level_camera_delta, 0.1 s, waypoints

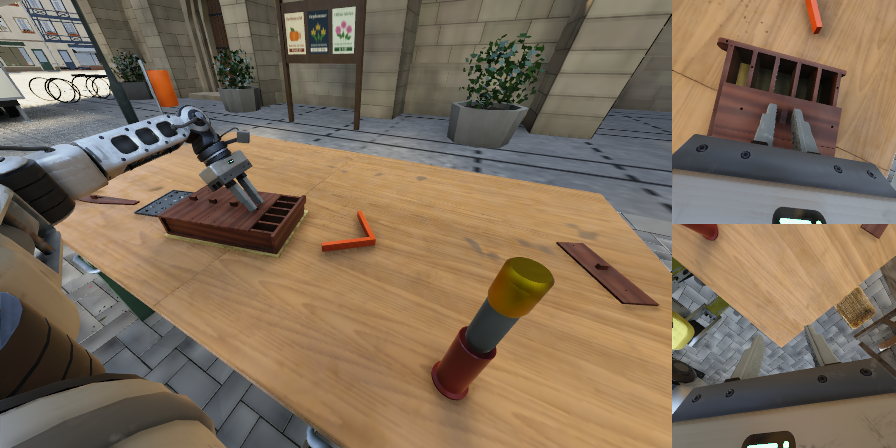R 403 97 19, 0 100 0, 86 0 51, 56. L -205 288 487, 51 85 -13, -24 0 -97, 22. Base. Head 30 36. Camera 1128, 0 59 81, 100 0 0

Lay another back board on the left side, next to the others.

R500500500 L500500500500500500491 B500500500 E501500
